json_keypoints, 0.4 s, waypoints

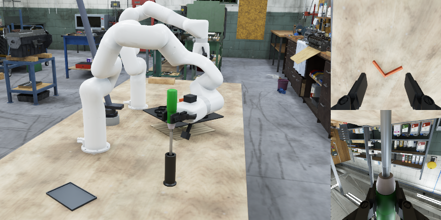R 441 -556 252, -49 -87 0, 87 -49 0, 28. L 430 442 260, 0 -1 -100, -94 -34 0, 70. Camera 630 -1581 596, -19 94 -29, 98 21 2
{"right": {"points": [499.8, -451.6, 252.8, 419.6, -544.0, 252.4, 461.6, -567.9, 252.3]}, "left": {"points": [429.5, 442.3, 379.6, 387.6, 426.3, 259.6, 472.3, 456.8, 259.6]}}

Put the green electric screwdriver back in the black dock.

{"right": {"points": [499.8, -451.6, 246.9, 431.9, -551.0, 246.4, 449.3, -560.9, 246.4]}, "left": {"points": [429.6, 442.5, 379.8, 387.6, 426.3, 259.8, 472.3, 456.9, 259.9]}}
